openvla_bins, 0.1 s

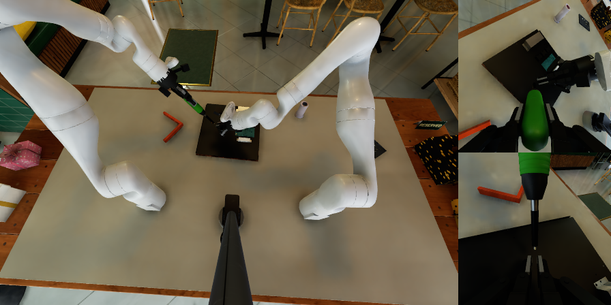R -41 -131 882, -54 -1 84, 43 -87 26, 8. L -167 -222 788, 56 47 68, 53 42 -74, 31. Camera 805, 0 -45 -89

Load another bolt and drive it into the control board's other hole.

130 127 126 124 123 124 27 128 127 128 128 128 128 65
